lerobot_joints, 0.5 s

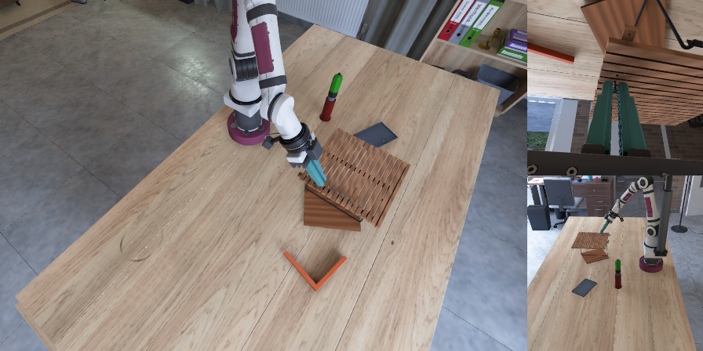R joints 39 11 126 46 37 -100, 366 -160 191, 55 12 -83, -13 99 5, 6. Camera 410 -489 725, -28 41 -87, 82 57 0
{"j1.pos": 38.8, "j2.pos": 11.1, "j3.pos": 126.2, "j4.pos": 45.5, "j5.pos": 36.8, "j6.pos": -100.4, "grip.pos": 8}

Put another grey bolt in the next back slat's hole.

{"j1.pos": 38.8, "j2.pos": 11.6, "j3.pos": 126.4, "j4.pos": 46.5, "j5.pos": 36.3, "j6.pos": -101.2, "grip.pos": 1}
